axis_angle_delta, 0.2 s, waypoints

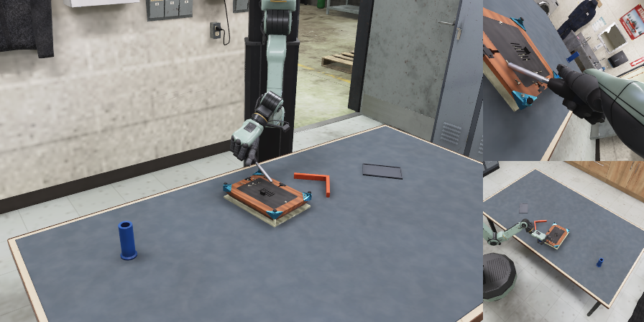R 603 -191 69, 1 -33 -94, 81 -55 20, 0, tips 79 115 94, 28 40 91, 7 36 74, -15 36 67. Base. Camera 2132 -265 836, -90 5 -44, 5 100 1

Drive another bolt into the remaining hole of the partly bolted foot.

position: 0.0 0.0 0.0; rotation: -0.57 0.81 0.14 0.2; thumb: 0.0 -0.1 0.2; index: 0.0 0.2 -0.8; middle: 0.0 0.4 -0.5; ring: -0.1 0.4 -0.4
base: 0.0 0.0 0.0
